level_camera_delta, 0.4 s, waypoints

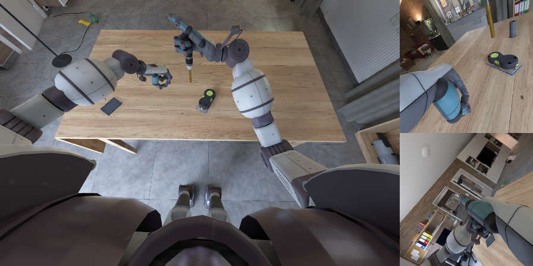R -106 341 453, -84 -4 -53, -53 -1 85, 0, tips 85 116 98, 32 46 78, 7 44 72. L -205 642 553, 10 99 -6, -69 2 -72, 0, tips 24 -49 133, 28 -65 135, 9 -55 83. Base. Camera 1502, 0 93 36, 100 0 0

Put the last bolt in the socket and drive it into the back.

R480501501501501499500t498502500i500502497m500504497 L471505457499500499500t501498499i500502499m500500500 B500500500
